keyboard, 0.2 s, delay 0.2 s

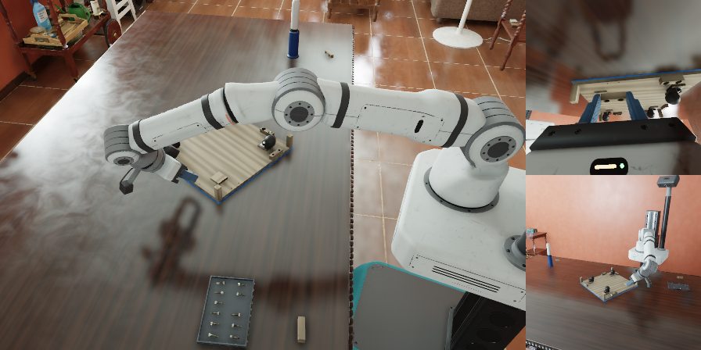R -195 712 771, 43 78 46, -74 0 68, 46. Base. Camera 776, 0 68 73, 100 0 0

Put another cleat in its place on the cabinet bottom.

> f2 x6
